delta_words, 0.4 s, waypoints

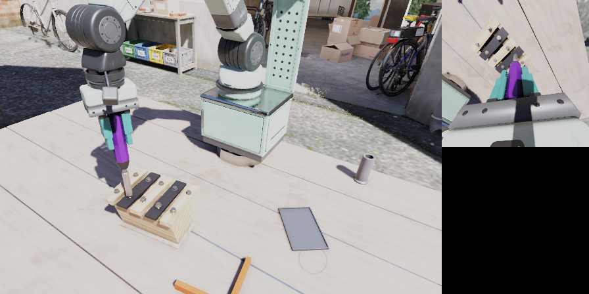R -211 313 517, 1 100 -1, -84 0 -55, 29. Camera 596, 1 53 85, 100 -2 0

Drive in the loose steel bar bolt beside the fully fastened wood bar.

R down 4 tipaway 0 close 10
